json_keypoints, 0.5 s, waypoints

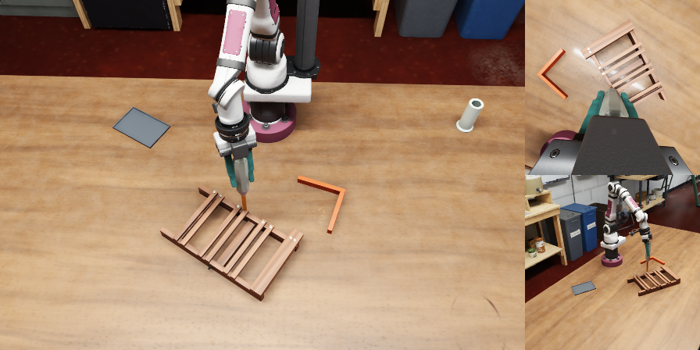R 337 -39 198, 20 8 -98, 39 -92 1, 30. Camera 903 62 1084, -55 -5 -84, -6 100 -3
{"arm": {"points": [313.7, -47.7, 315.3, 327.4, -15.7, 197.7, 347.1, -61.8, 198.1]}}

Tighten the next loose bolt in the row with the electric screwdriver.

{"arm": {"points": [314.0, -47.4, 314.6, 333.6, -29.2, 197.2, 341.5, -47.6, 197.4]}}
